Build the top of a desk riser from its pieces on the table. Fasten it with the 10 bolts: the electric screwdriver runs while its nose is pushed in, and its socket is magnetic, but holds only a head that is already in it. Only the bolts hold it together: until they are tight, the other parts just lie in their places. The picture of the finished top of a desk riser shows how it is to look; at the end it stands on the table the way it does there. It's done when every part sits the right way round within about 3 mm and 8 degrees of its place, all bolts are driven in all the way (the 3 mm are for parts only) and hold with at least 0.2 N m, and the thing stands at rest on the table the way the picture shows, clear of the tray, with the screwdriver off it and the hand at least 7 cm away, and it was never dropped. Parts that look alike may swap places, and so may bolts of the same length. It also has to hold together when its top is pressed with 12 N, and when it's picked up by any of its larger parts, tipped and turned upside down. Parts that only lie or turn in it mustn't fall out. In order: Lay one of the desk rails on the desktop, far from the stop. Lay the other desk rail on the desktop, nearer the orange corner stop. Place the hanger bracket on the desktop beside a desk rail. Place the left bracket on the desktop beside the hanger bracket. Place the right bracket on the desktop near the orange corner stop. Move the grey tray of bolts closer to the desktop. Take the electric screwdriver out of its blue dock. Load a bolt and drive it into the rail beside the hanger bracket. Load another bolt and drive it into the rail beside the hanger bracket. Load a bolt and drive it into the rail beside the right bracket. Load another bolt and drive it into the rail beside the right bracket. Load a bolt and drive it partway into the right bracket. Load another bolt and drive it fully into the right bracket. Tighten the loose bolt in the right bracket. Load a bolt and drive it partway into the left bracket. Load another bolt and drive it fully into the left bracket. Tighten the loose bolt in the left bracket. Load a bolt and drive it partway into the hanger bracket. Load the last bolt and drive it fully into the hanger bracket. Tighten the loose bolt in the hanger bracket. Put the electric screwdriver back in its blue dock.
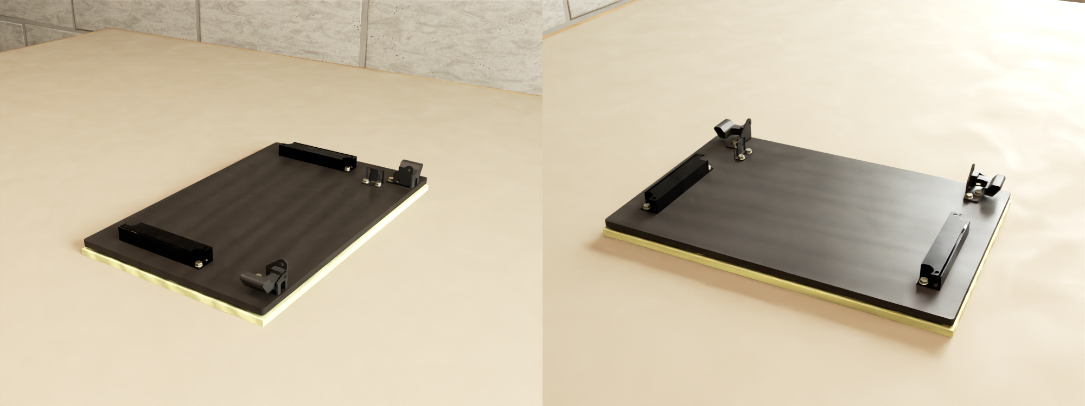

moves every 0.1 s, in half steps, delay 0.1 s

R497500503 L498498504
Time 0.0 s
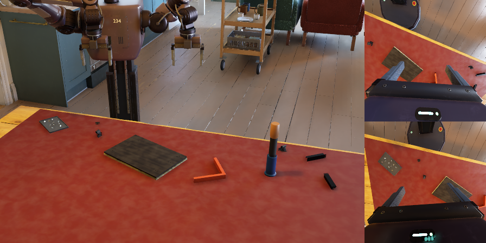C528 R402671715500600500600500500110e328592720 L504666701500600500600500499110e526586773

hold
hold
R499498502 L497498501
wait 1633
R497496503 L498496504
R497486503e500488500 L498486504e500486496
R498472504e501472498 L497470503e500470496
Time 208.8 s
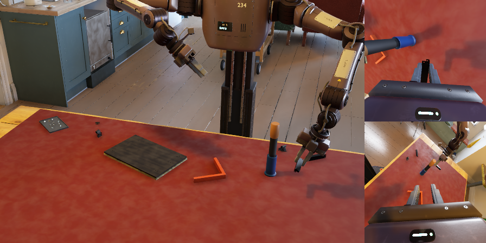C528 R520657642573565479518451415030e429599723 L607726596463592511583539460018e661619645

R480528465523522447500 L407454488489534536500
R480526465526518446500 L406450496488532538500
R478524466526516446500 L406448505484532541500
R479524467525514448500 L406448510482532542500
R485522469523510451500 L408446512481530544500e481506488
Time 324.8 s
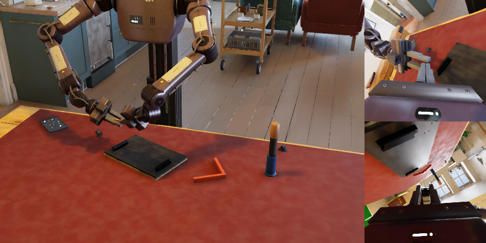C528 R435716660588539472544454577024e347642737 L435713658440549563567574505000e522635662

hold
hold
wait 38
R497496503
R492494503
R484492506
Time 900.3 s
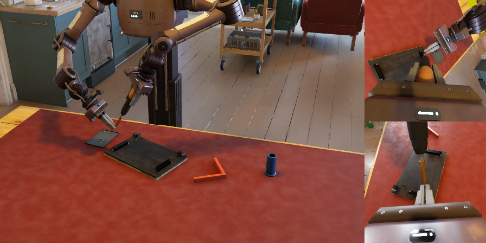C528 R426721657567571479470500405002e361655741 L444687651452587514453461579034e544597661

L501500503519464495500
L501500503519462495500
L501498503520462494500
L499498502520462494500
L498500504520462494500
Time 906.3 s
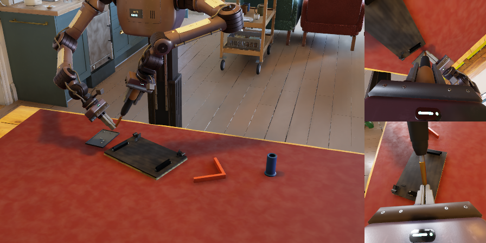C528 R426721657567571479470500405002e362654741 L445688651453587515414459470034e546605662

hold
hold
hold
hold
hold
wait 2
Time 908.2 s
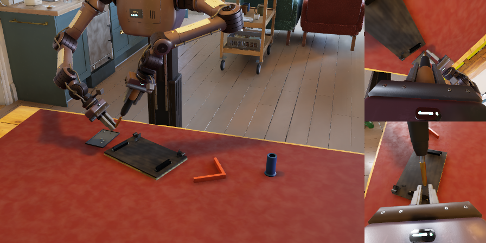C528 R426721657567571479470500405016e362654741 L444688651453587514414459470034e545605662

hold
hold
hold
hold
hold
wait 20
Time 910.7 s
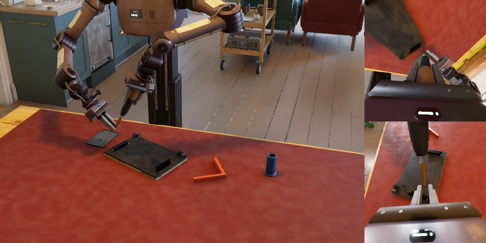C528 R426721657567571479470500405016e362654741 L444688651453587514414459470034e545605662

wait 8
R497496503 L504492502
R494492504 L506486501
R491490505 L518480499498502499500
R493492506500500500484 L531478498495504496500e513478506
R509500504499502502500e504510500 L550484495491512492500
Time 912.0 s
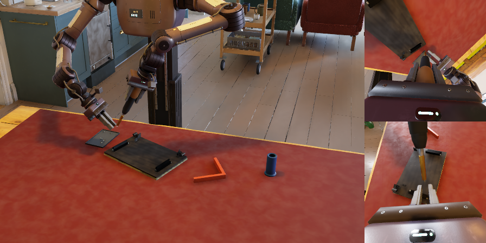C528 R425720657567571479470500405016e361653742 L447685650454588514413459471034e547604663

R531510498499506502500 L569498493487520486500e517476507
R557518494501508503500e527530488 L588516492484526478500
R579520484500508504500 L596526489478532475500e512478507
R591530485502508505500e551530472 L603540492480536472500
R590526482500508504500 L604536491480538470500e507486505
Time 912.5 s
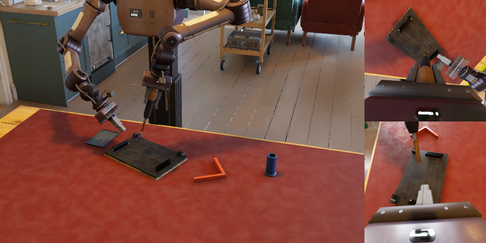C528 R439724654564573476465500406000e367657740 L469689647473596508404474498034e553598666

R588530488502508505500e552526470 L598540495484534471500
R588526483500510504500e550502461 L582534492487530475500
R585530485501510503500e546494454 L564538497492524479500
R579530488501508503500 L540536498495516487500
R563530490499506502500e547500466 L518526499498508495500
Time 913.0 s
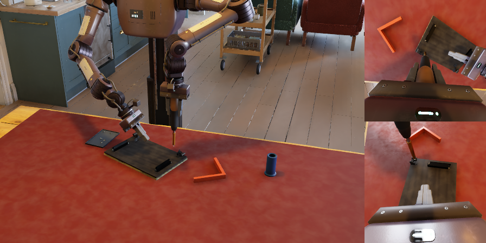C528 R463733649559576473457501410000e380661731 L491700645498600500404498528034e555596667

R548534495499506502500e538494468 L506516502499502497500
R526532496 L498506504
R510532502
R500528504e515494485
R500522504
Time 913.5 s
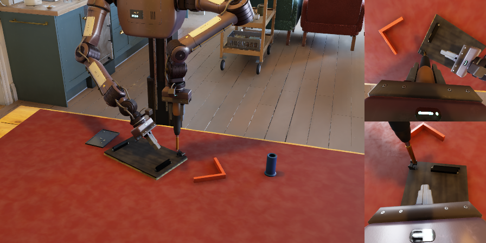C528 R473743648557576471454500411000e390661725 L493704644500600499404500530034e554598666

R497516501
R499512502
R499508502
R498506504
R500504504
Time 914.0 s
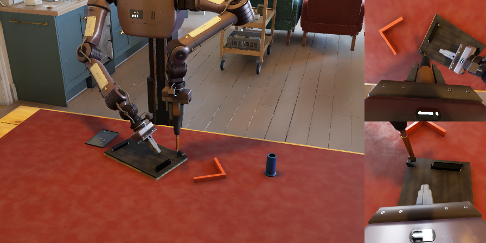C528 R473747647557576470454500411000e392660723 L493704644499600499404500530034e554598666

R500504504
R498504504
R497504501
R499504502
R499506502
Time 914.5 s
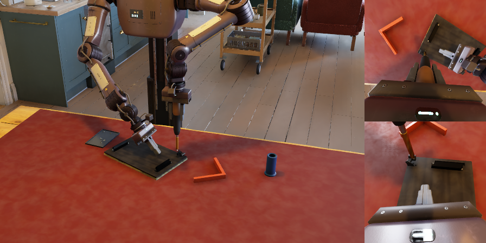C528 R473748648558576470454500411000e393661723 L493704644499600499404500530034e554598666

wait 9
R498508504
hold
hold
hold
hold
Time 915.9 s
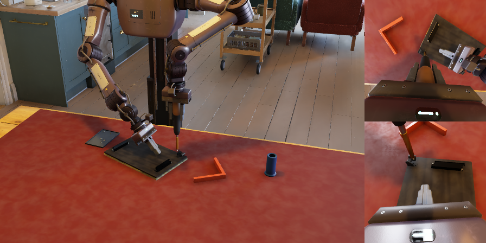C528 R473748648558576470454500411000e393660723 L493704644499600499404500530034e554598666

hold
hold
hold
hold
hold
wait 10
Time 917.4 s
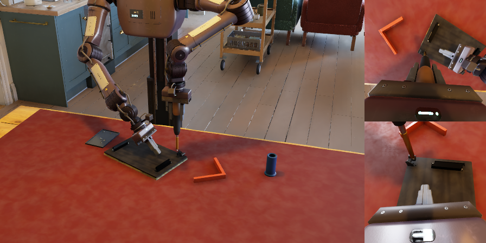C528 R473748648558576470454500411000e393661723 L493704644499600499404500530034e554598666

hold
hold
hold
hold
hold
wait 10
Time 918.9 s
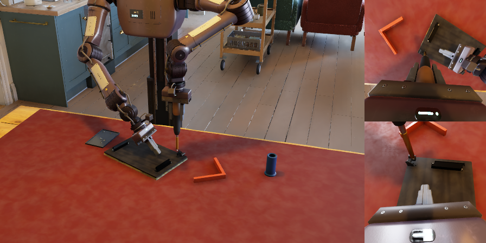C528 R473748648558576470454500411000e393661723 L493704644499600499404500530034e554598666

hold
hold
hold
hold
hold
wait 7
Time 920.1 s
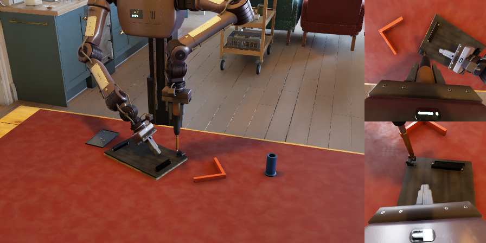C528 R473748648558576470454500411000e393661723 L493704644499600499404500530034e554598666

hold
hold
hold
hold
hold
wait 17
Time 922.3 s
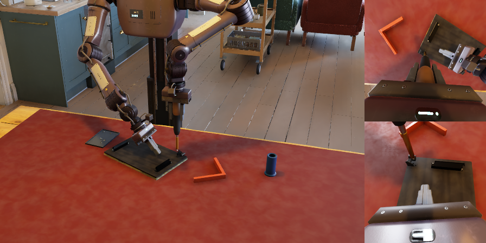C528 R473748648558576470454500411000e393661723 L493704644499600499404500530034e554598666

hold
hold
hold
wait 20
L499498502
L499502502
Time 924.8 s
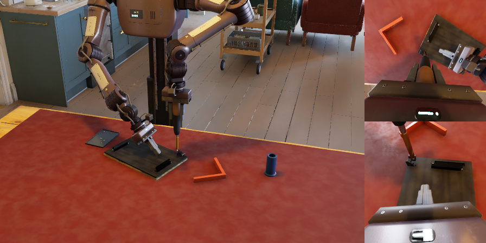C528 R473748648558576470454500411000e393661723 L493704644499600499404500530034e554598666

L500506500
L500512500
L499518502
L499518502
L499516502
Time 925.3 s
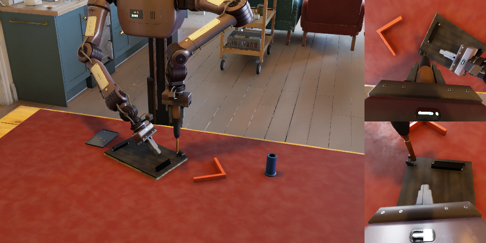C528 R473748648558576470454500411000e393661723 L493708644500600499404500530034e553600666

L499512502
L498506504
L498502504
hold
L499498502
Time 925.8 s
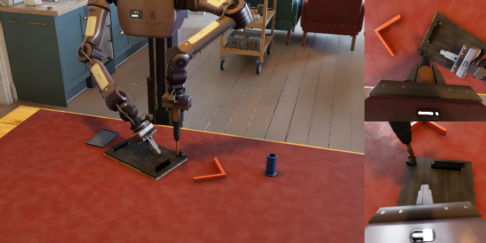C528 R473748648558576470454500411000e393661723 L493711644500600499404500529034e552601665

L499498502
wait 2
L499498502
L499500502
hold
L499500502
hold
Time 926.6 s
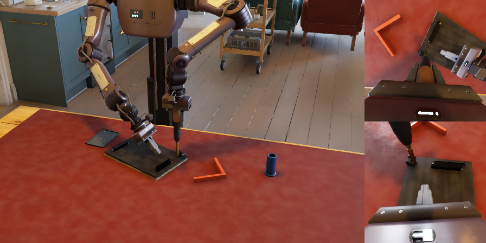C528 R473748648558576470454500411000e393661723 L493712644499600499404500530034e552602665

hold
L499498502
hold
hold
hold
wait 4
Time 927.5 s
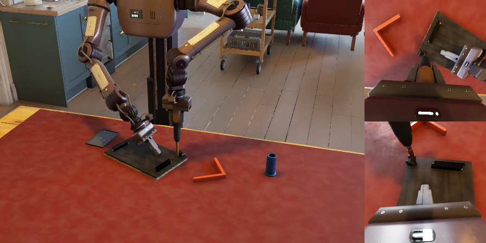C528 R473748648558576470454500411000e393661723 L493713644499600499404500530034e552602665

hold
hold
hold
hold
hold
hold
hold
hold
hold
hold
L499498502
L499500502
hold
L499502502
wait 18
L499504502
hold
L499506502
hold
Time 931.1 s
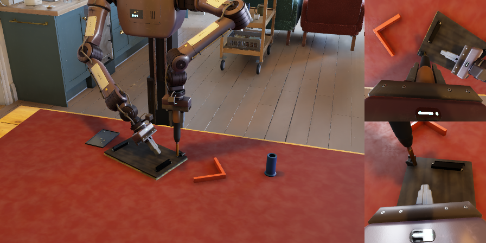C528 R473748648558576470454500411000e393660723 L493713644500600499404500530034e551602665

L501506503
L501506503
hold
hold
hold
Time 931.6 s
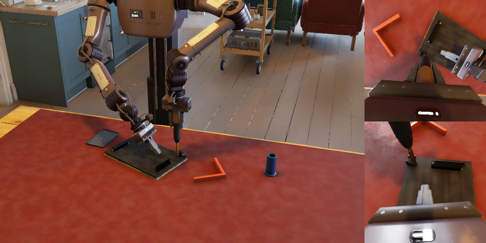C528 R473748648558576470454500411000e394660723 L493714645500600499404500530034e551602665

L501506503
hold
hold
hold
hold
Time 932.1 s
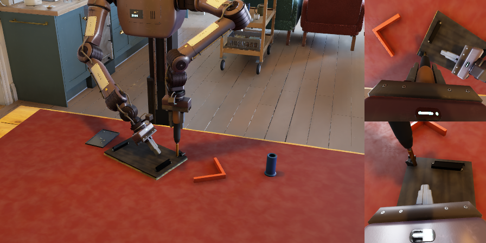C528 R473748648558576470454500411000e394660723 L493714645500600499404500530034e551603665

L499504502
L499502502
L499500502
L501498503
L501498503
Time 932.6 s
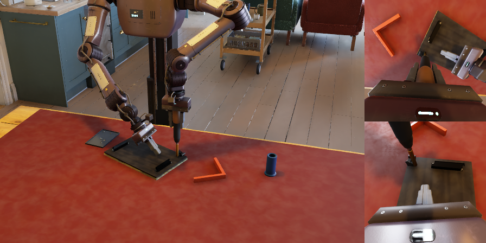C528 R473748648558576470454500411000e394660723 L493713645500600499404500530034e551602665

hold
hold
hold
hold
hold
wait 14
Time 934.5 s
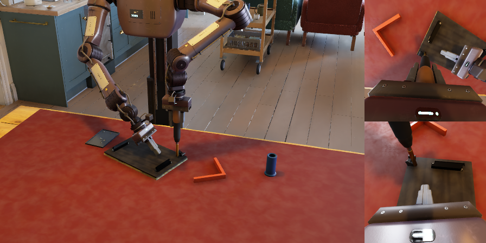C528 R473748648558576470454500411000e393660723 L493713645499600499404500530034e552602665

hold
hold
hold
hold
hold
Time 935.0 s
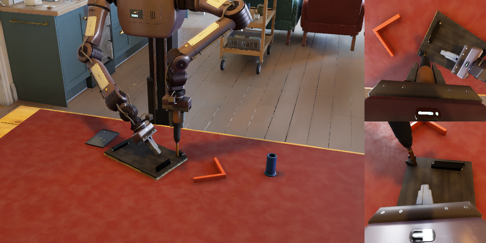C528 R473748648558576470454500411000e393660723 L493713645499600499404500530034e552602665

hold
hold
hold
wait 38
L499498502
L499496502
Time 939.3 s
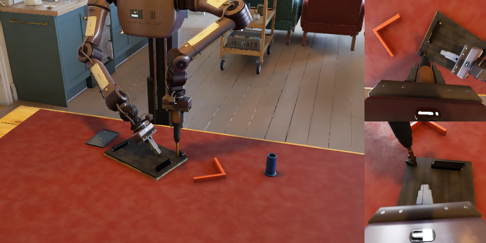C528 R473748648558576470454500411000e393660723 L493713645499600499404500530034e552602665

L499492502
L499486502
L499478502
L497474501
L497472501
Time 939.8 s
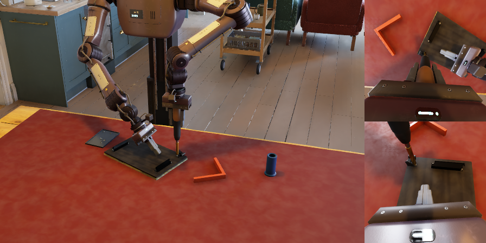C528 R473748648558576470454500411000e393661723 L493710645499600499404500530034e552601665

L499472502
R497506503 L499476502
L499480502
R498498504 L499484502
R497486503 L497486501
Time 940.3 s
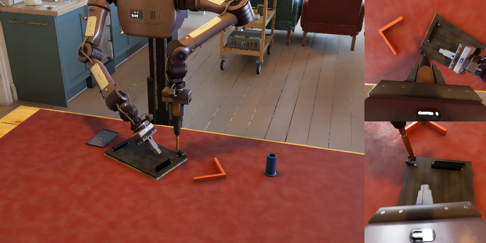C528 R473748648558576470454500411000e393661723 L493704645499600499404500529034e554599666

R493470506501500503500 L499488502
R485458509500500504500 L498488504
R472460520503500508514 L498488506
R453470532506500511508 L498488504
R436482542511502516500 L499488502
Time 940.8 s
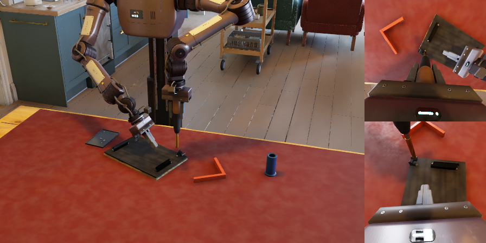C528 R468740650554580472454500411000e386660725 L493702645499600499404500530034e555598667

R421496551515508520500 L497486501
R413502554520516520500 L489484504501504503500
R408506556525528517500 L476482505501512507500
R408506556528540516500 L456476507501520513500
R409506559530550515500 L434468511502528520500e488490493
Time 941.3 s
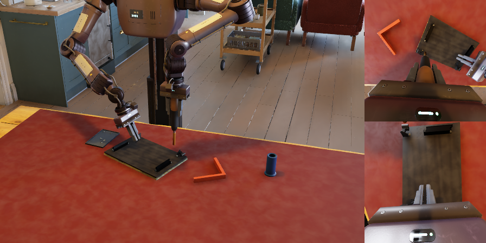C528 R446740664535592481440507421006e372657732 L489699645496600500407496535034e555597667

R413504554529558513500e480506535 L417464514504538526500
R422506549528564510500 L407464514502542531500e484494491
R436506542526570509500e494520528 L402462514498544534500
R452500531521574507500 L400454509496544535500e479494489
R461504529520578504500e507518525 L409462513496540533500
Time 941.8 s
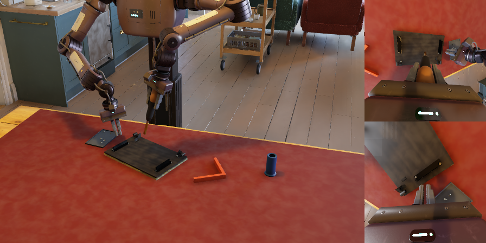C528 R425741677518598490405514472006e367658742 L465690648470595508431473567034e552596665

R466500522516582503500 L417464510495534531500e479500489
R468502523516582503500 L441476510494526524500
R468498519514582504500 L459478504495518517500
R471500522513582506500 L478490506499510508500
R472500520511582505500
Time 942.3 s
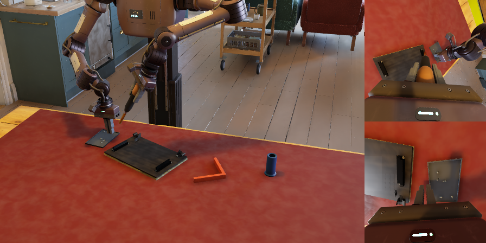C528 R416741683509599495413510548006e369662750 L448683650453587515458463583034e548596663

R470502520508582506500 L499496502499500502500
R470502520508580508500e523516523
R472508519506570507500
R478518515505556504500
R484526511503540503500
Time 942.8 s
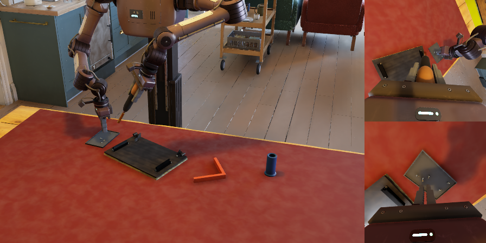C528 R408743688502600499467502594006e374666757 L447682650452586515458463583034e548596663

R491530505501522503500
R496528505502508501500
R499520502500502500500
R501510503
hold
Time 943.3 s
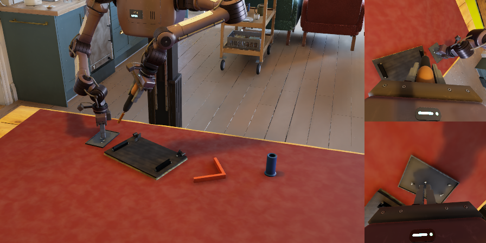C528 R406750689500600500482500598006e374666759 L447683650452587515458463583034e548596663

hold
R499500502
hold
hold
hold
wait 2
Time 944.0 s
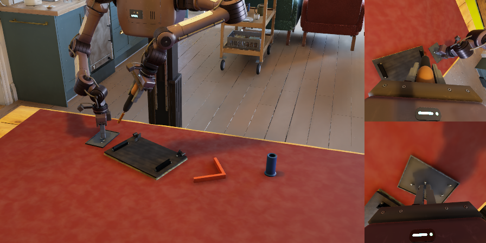C528 R406750689500600500482500598006e374666759 L447683650452587515458463583034e548596663

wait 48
R501502503
R501506503
R499508502
R499510502
R499510502
hold
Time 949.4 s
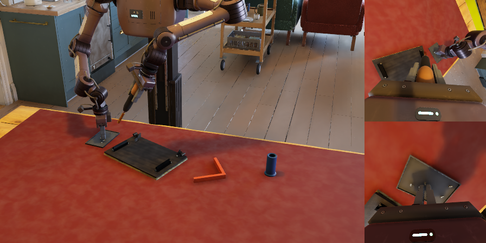C528 R406752689500600500482500598006e374666759 L447683650452587515458463583034e548596663

hold
R501500503500500500494
hold
hold
hold
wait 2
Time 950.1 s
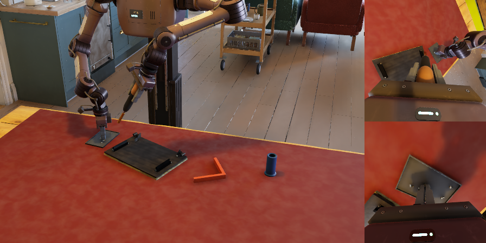C528 R406753689500600500482500598002e374666759 L447683650452587515458463583034e548596663

hold
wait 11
R499498502
R499492502
R499482502
R500470500498496499500
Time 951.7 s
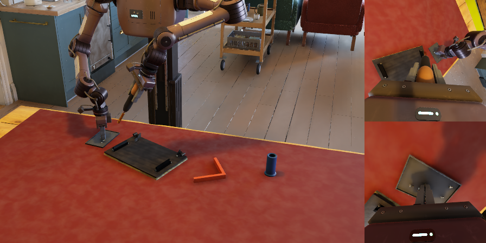C528 R406752689500600500481500598002e374666759 L447683650452587515458463583034e548596663

R503460499499488497500
R506456492496472494500
R510456482494456489500
R510464476491442485500
R514470473487430484500e478486480
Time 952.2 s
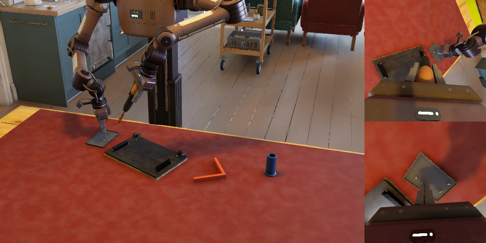C528 R407742687506600497462505592002e372665757 L447682650452587515458463583034e548596663

R515474471482424481500
R515474470479422482500
R515474470475422483500
R517474470472424484500
R515474471469426487500
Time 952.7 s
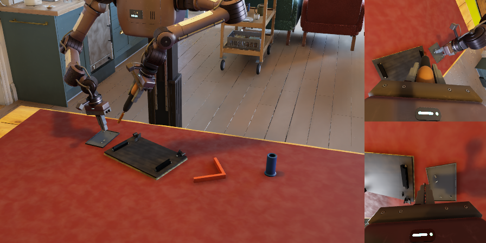C528 R411735678526596491413527542002e365660753 L447683650452587515458463583034e548596663

R515474471466426488500e488488486
R515472471462426488500
R515472470459428489500
R513472469456430490500
R515472471455432489500
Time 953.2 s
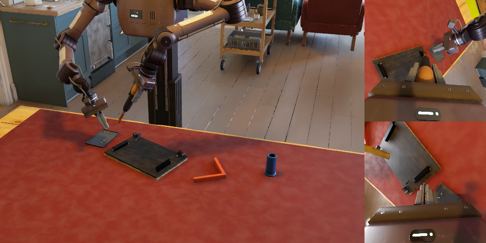C528 R415728669545588485414538466002e360656749 L447682650452587515458463583034e548596663

R515472471452434490500
R516472474449436493500
R518476473450444494500
R523486477459454495500
R528494481471470496500
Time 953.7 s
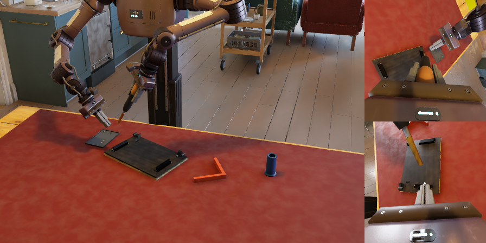C528 R420721661562576480455513412002e357652745 L447683650452587515458463583034e548596663

R530504487484482497500
R524506491492492499500
R516506498e515510491
R508502501
hold
